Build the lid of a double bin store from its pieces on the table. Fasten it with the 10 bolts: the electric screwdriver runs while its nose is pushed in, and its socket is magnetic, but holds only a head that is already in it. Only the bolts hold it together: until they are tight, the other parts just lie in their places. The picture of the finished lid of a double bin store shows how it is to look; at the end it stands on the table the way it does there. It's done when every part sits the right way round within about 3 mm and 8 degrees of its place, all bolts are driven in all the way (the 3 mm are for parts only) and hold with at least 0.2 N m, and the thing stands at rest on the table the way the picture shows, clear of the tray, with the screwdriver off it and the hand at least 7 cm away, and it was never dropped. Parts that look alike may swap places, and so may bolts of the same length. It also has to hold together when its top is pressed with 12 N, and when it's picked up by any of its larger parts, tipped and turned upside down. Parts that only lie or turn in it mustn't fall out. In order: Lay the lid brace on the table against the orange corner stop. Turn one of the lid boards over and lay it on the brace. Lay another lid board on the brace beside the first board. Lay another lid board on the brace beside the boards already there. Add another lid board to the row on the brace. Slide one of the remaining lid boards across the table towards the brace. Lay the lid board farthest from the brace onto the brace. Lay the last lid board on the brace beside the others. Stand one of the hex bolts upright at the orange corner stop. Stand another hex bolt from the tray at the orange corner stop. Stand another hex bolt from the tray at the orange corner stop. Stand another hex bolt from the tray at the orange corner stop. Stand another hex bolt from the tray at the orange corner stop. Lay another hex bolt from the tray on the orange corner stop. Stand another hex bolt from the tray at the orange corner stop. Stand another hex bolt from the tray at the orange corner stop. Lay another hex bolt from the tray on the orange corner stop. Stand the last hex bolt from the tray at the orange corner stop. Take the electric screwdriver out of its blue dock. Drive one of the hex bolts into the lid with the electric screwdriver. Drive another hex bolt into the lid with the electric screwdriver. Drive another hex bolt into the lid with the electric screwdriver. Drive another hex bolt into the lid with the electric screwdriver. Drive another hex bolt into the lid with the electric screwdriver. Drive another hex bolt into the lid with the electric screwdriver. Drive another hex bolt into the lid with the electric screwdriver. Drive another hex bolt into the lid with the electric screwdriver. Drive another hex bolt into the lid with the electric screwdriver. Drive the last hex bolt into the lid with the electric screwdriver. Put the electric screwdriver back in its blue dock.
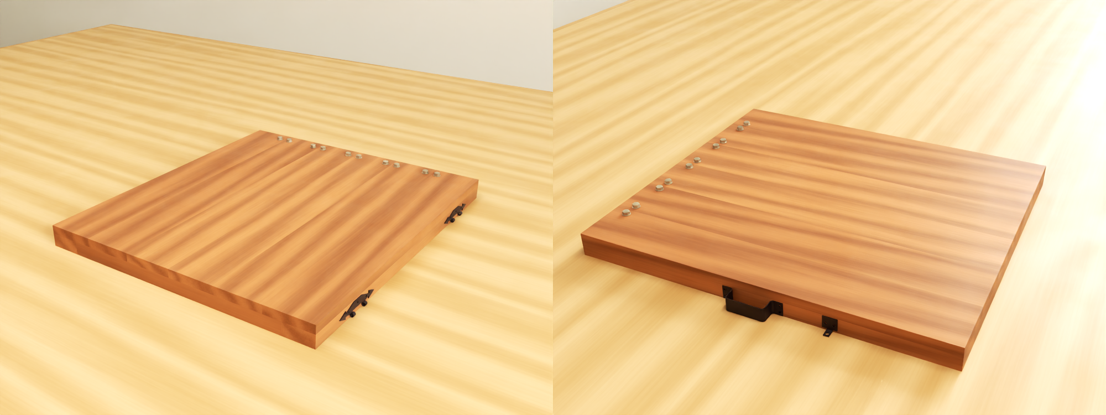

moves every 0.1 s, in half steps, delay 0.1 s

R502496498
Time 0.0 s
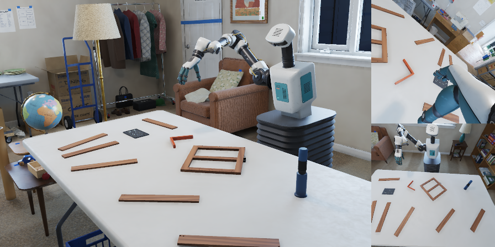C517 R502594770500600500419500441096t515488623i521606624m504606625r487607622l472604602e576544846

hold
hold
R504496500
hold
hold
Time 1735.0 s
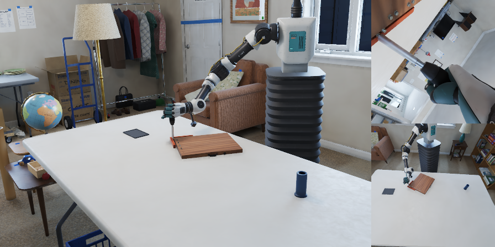C517 R458630733401501514486496401000t535564603i520538568m505537568r491534562l477534556e548586806

Rt499503498
R502496498
Rt499502499
hold
Rt500501499
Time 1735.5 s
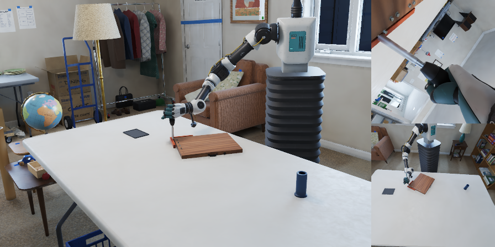C517 R458630733401501514486496401000t535564603i520538568m506537568r491534562l477534556e548586805

Rm500509489
hold
hold
Rt499502499
hold
Rm499509489
Rt499503499
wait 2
Rl500509496
Rt498503498
R502498500
Rt499502498
Rt500501499m500509489
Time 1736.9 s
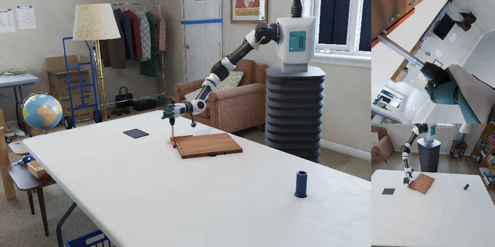C517 R458630733401501514486496401000t534564603i520538568m505537568r491534562l477534557e548586805

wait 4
Rt499502499m501509489l500509495
hold
Rt499503499
Rt499503498
Rt499502499
hold
Rt500501499
hold
Rm500509489
hold
Rt499502499
hold
hold
Rt499503499m499509489
R504496498
Rr500509489
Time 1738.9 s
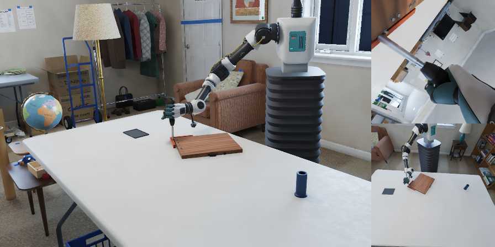C517 R458630733401501514486496401000t535564603i520538568m505537568r491534562l477534557e548586805

Rt499503498
Rl499509496
R502492500t499501499
R502486500
R502478498
R502474498
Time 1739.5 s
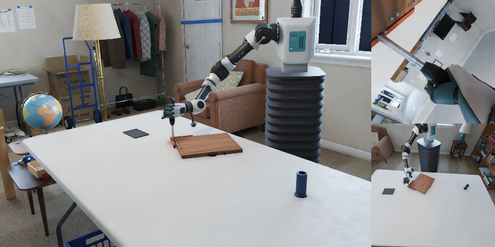C517 R458629733401501514486497401000t535564603i520538568m505537568r491534562l477534557e547585806

R502472498t499502498m500508489
R504474496l500509495
R509478483t499503498
R516484467m501509489
R523488450
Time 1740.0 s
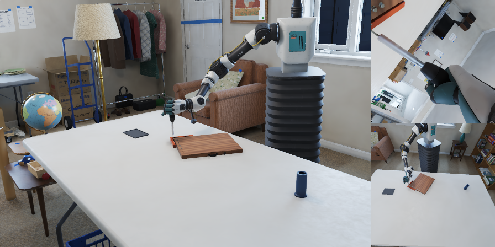C517 R459624730401501514486496401000t535564602i520538568m505537568r491534562l477534557e546584806

R528488432
R533490416t500501500
R536492405
R536494405
R536496411
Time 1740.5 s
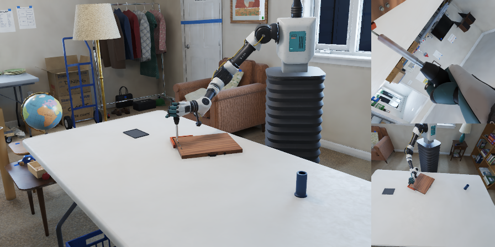C517 R467623710401500514486496401000t535564603i520538568m506537568r491534562l477534557e553594792

R533498422t499502499
R530498432m500508489
R524498440t499502498
R523498448r499508489
R519500459t499502499m499509489
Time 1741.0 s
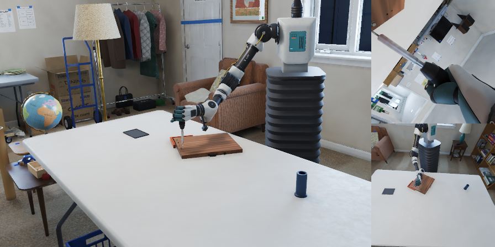C517 R473624693401500514486497401000t535564602i520538568m506537568r491534562l477534557e560599777

R516502467
R509502477
R507502486
R504500494498498498500t499503498
hold
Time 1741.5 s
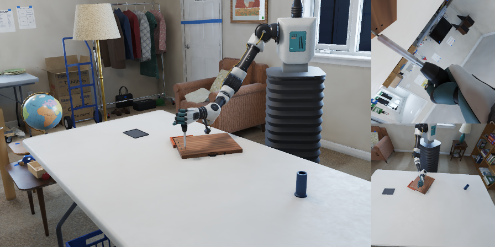C517 R476626687401501514486496401000t535564603i520538568m505537568r490534562l477534557e562600771

R502494502
Rt499503498
Rm500509489
Rt499504498
hold
hold
Rt499502499m501508489
Rt500501499
hold
hold
hold
Rt499502499
hold
Rr500509489
Rt499503498m500509489
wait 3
Rt498503498
hold
Rt499502499m499508489
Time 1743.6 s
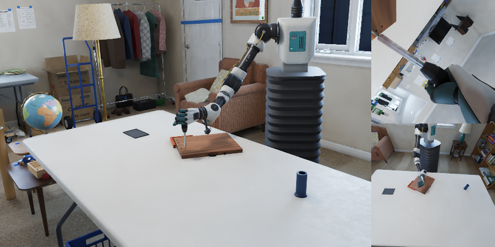C517 R475626687401501513487496401000t534565602i520538568m506537568r491534562l477534557e562599771

R500494500t500501499
R498496498l500508495
R498496496
R498496494
R498496494r499509489
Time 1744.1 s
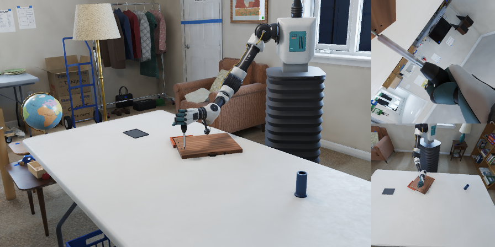C517 R475626686401501513487496401000t535564602i520538568m505537568r491534562l477534556e562599769

R498496496
R498494496t499502499m500509489
R498494494
R498494494t499503499
R498496496
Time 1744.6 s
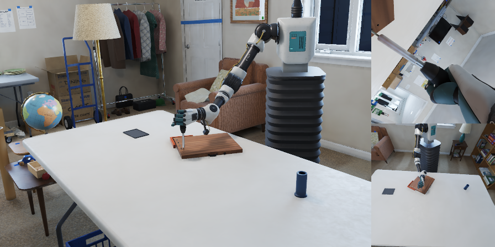C517 R473626684401501513487496401000t535564602i520538568m505537568r490534562l477534556e561598767

R498496496
R498494496
R498494496t499502499l500509495
R498498498t500501499m501509489
R500500500
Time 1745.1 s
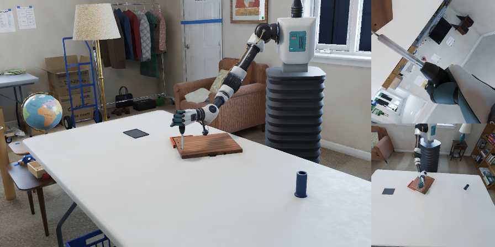C517 R472626683401501513487496401000t535564603i520538568m505537568r491534562l477534556e561597765

R502500500
Rt499502499
hold
hold
Rt499503498
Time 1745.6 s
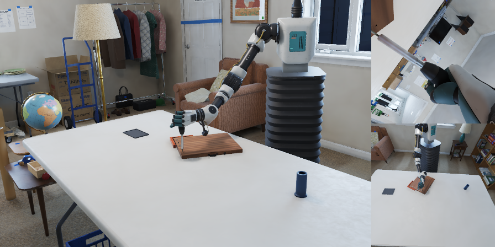C517 R472627683401501513487496401000t535564603i520538568m506537568r491534562l477534556e561597764

Rm500509489l499509496
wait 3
Rt498503498
Rl500509495
Rt498504498
Rt500502499m499509489
Rt500501499
Rt500501499
R504492502
R504490502
R504490502
hold
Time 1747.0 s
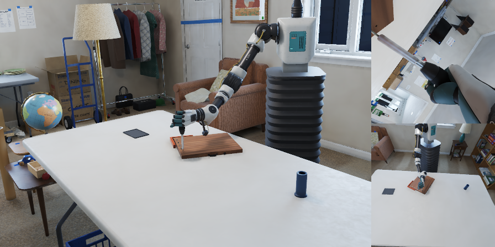C517 R472626683401501513487496401000t535564602i520538568m505537568r490534562l477534557e561597765

R504496502t499502499m500509489
R504498502t499503499
R502500500500500500500
Rm501509489
R502498502t499503498
hold
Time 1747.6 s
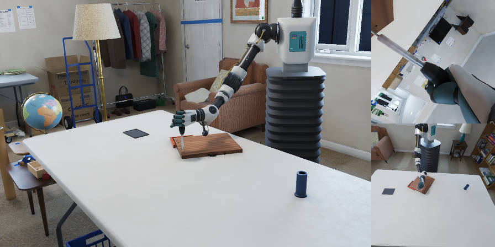C517 R472627683401501513487496401000t535564603i520538568m506537568r490534562l477534557e561597764

hold
Rt500502499
Rt500501499
hold
Rt499502498
hold
Rr500509489
Rt499503499m500508489
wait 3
R504496502t499503498
R504492502i501508488
R504490502
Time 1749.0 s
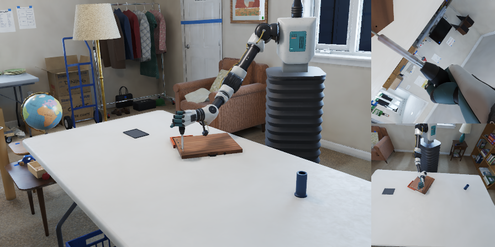C517 R472627683401501513487496401000t535564603i520538568m506537568r491534562l477534557e561597765

R502490502t499501499m499509489
R502492502t499502499
R502496502
R502498502
Rt499503498
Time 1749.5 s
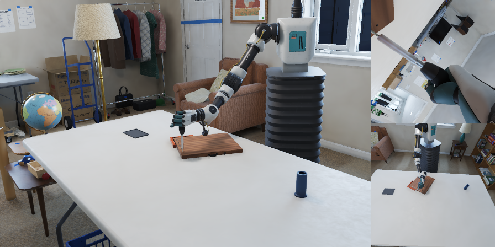C517 R472627683401501513487496401000t535564603i520538568m505537568r491534562l477534557e561597765

hold
Rm500509489
Ri501509489
Rt499503497r499509489
R502496502t499504497
hold
hold
Rm501509489
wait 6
Rt498504499l500509495
hold
Rm500508489
R502498500t499502498
R502500500t500501499i502508489
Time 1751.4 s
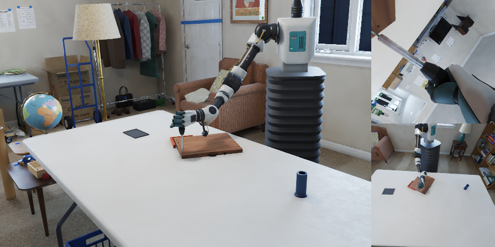C517 R472627683401501513487496401000t534565603i520538568m506537568r490534562l477534556e561597764

R500504502
R498506504
R500506504
R502504502m499509489
R502506504
